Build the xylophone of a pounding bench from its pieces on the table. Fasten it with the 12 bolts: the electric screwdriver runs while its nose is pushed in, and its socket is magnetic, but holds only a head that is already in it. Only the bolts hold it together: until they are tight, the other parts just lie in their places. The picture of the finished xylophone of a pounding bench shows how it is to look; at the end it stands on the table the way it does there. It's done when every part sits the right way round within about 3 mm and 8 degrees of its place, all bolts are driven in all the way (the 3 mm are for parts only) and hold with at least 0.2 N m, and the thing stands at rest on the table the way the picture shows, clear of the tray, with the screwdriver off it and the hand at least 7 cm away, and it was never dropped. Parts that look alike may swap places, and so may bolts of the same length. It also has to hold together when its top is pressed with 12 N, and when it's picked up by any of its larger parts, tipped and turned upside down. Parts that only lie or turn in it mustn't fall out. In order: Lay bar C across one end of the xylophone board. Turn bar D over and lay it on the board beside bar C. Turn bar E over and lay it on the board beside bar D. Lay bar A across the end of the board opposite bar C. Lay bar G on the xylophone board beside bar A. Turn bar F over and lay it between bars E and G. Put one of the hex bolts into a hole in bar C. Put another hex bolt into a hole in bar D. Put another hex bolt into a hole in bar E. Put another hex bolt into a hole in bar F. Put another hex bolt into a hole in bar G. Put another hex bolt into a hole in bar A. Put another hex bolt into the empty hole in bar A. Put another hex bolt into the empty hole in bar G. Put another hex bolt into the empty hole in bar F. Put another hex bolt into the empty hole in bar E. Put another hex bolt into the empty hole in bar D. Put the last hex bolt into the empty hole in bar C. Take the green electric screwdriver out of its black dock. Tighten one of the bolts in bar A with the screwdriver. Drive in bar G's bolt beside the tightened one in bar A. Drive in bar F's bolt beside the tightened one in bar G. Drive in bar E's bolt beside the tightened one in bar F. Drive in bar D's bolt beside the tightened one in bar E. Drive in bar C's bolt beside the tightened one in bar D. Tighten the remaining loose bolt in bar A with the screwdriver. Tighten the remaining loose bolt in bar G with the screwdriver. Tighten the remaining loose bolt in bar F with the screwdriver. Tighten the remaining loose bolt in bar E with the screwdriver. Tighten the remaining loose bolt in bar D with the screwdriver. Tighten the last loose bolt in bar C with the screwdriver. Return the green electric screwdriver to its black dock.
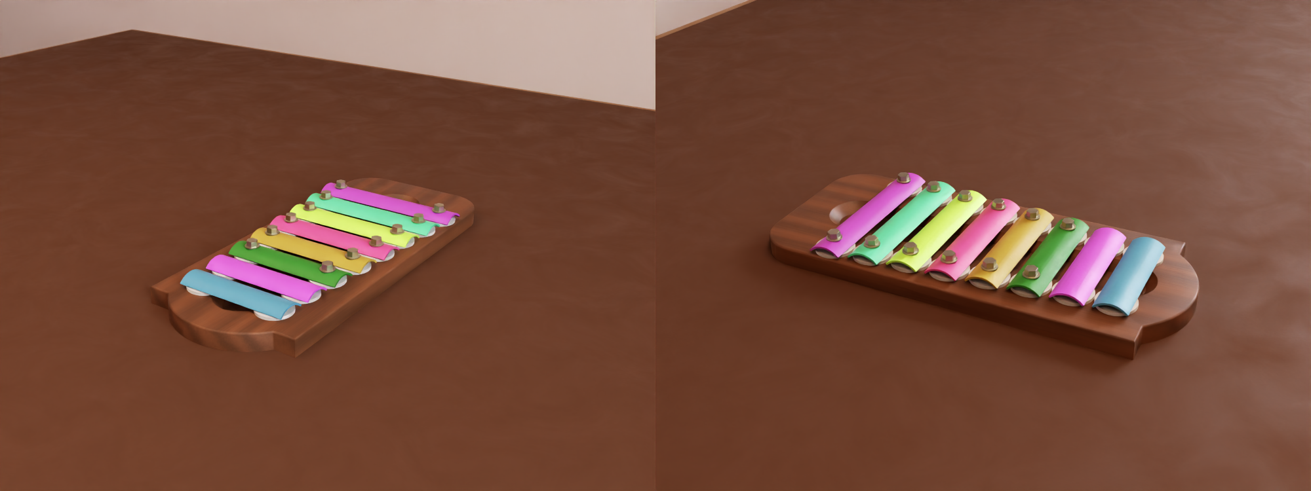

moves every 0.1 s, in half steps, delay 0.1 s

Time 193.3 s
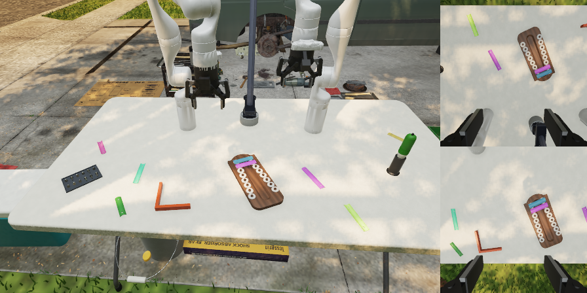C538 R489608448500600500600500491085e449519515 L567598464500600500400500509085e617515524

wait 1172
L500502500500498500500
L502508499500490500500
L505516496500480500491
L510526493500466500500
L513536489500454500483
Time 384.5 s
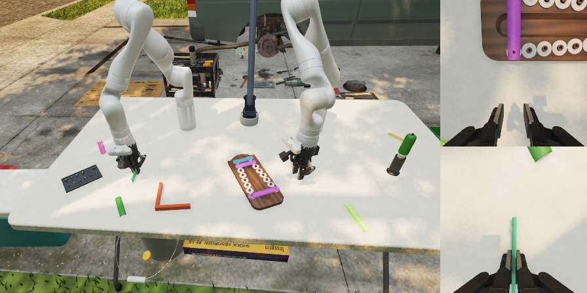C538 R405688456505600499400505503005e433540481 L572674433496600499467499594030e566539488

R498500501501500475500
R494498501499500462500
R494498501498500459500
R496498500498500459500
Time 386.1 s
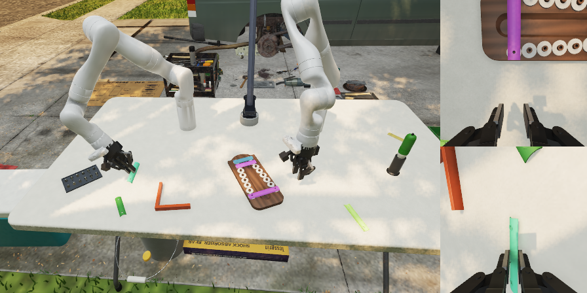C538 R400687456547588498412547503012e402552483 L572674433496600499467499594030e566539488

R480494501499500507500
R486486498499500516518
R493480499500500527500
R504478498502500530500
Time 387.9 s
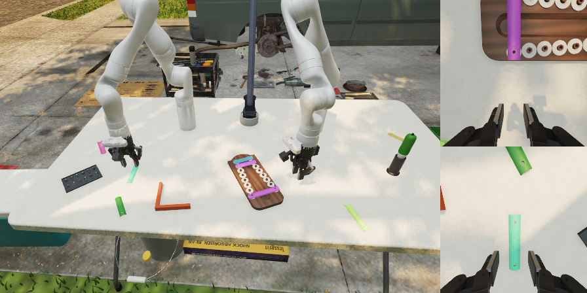C538 R402678456500600500400500504045e437534487 L572674433496600499467499594030e566539488

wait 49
R500500500500500500479
R499508498
R499520498
R498536496
R497544495
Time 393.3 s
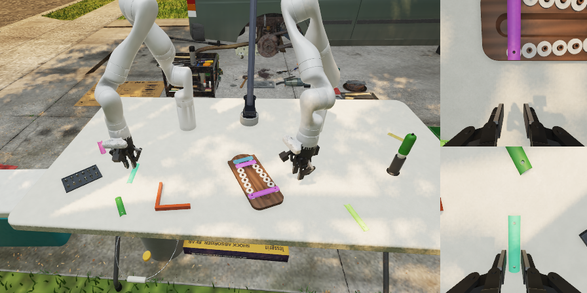C538 R402680456500600500400500504024e436535485 L572674433496600499467499594030e566539488

R497542495e488526470
R499530498
R500516500
hold
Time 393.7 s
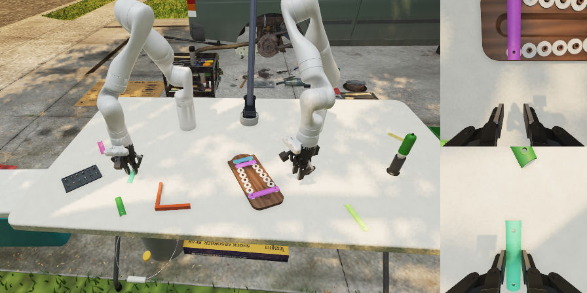C538 R401688455500600500400500503024e433540480 L572674433496600499467499594030e566539488

hold
R500502500
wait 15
R504502500
R513500500500504500500
R530500501500508500500
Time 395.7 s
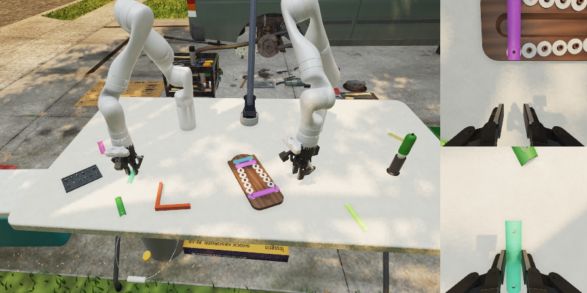C538 R402688455500600500400500504024e433540480 L572674433496600499467499594030e566539488

R548500503500514500500
R562500503500518500500
R574500501500520500500
R579498501500522500500
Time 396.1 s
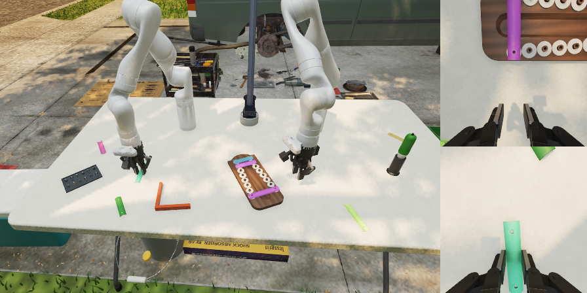C538 R410688456500600500401500513024e440539480 L572674433496600499467499594030e566539488

R581500502500524500500
R581500502500524500500
R583500501500524500500
R583500501500524500500
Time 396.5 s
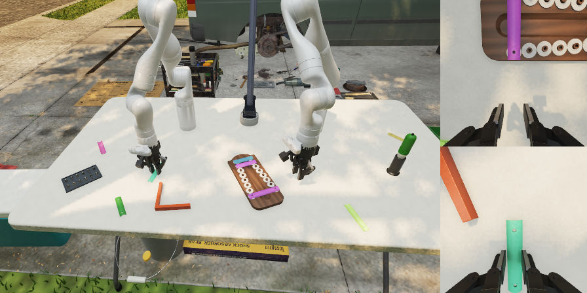C538 R429688456500600500405500532024e452537480 L572674433496600499467499594030e566539488

R580500501500524500500
R579500501500526500500e571502509
R580500494500528500500
R578502486500532500500
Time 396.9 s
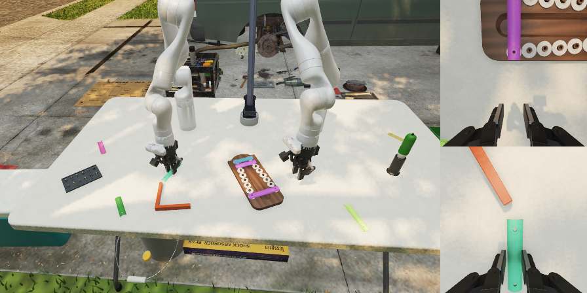C538 R446688456499600500413500549024e467537482 L572674433496600499467499594030e566539488

R572502474499536498500
R566502466499538498500
R563502460500538500500
R562502458500540500500 L496500500
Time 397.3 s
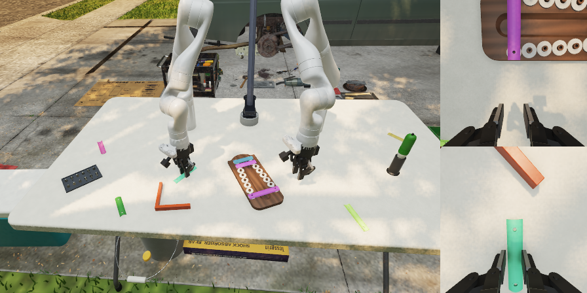C538 R460688451500600500429500570024e482540484 L572674433496600499467499594030e566539488

R559502457500540500500 L483498502500502500500
R560502459500540500500e566534503 L464494504500502500503
R560502459500538500500 L443490506500504500503
R558502460500536500500 L423488507500506500496
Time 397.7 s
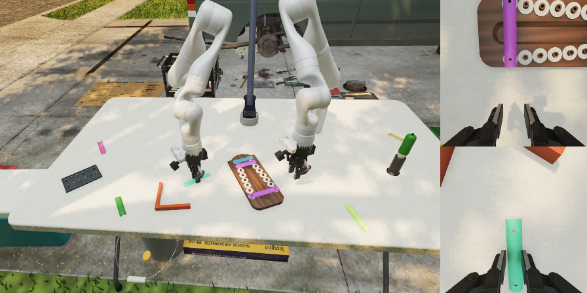C538 R471688443500600500449500586024e496545485 L569674433496600499468499595032e565539489

R553502463499534498500 L406492508500506500500
R544504472499530498500 L397496508500506500500
R531504478500522500500 L394498507500506500500
R520498486500512500504 L394502507500506500500
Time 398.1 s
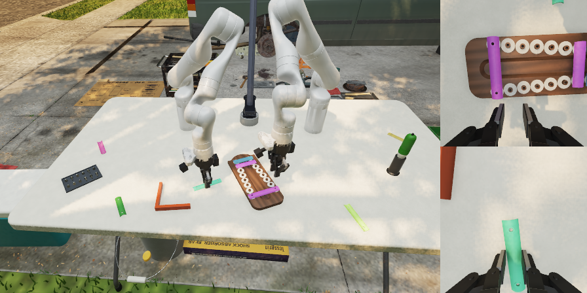C538 R483688436500600500474500597024e506551486 L548672435496600499472500596028e557541495

R509486491 L397506508500508500500
R488476493 L402514510
R458474487499500498500 L412520507500504500500
R430482485500502496500e455490473 L421524508
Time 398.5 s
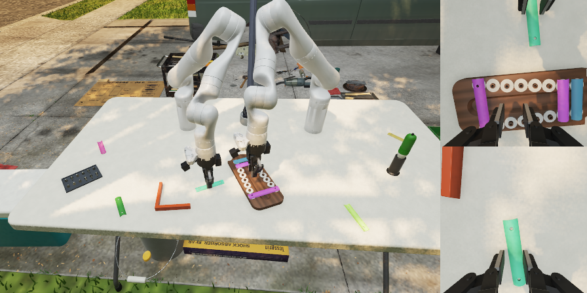C538 R484685434500600500477500597028e508551487 L526674436497600500476500597028e548548499

R420490482502500495500 L432524507
R428496484502500495500 L437524509
R445498487 L439526508
R468498494501500497500 L444524508
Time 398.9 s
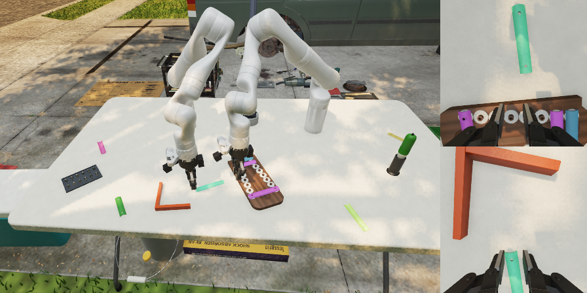C538 R468683431503600501478500598028e498550481 L512679438497600500477500597028e540556500

R487498495 L456518506
L472512502
L485506501
L496502500
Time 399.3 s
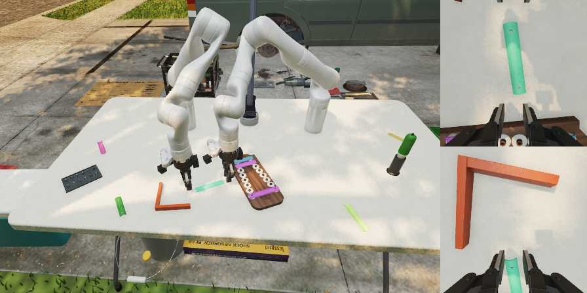C538 R465683430504600501478500597028e494550478 L504682439497600500477500597028e536561500

hold
hold
hold
hold
hold
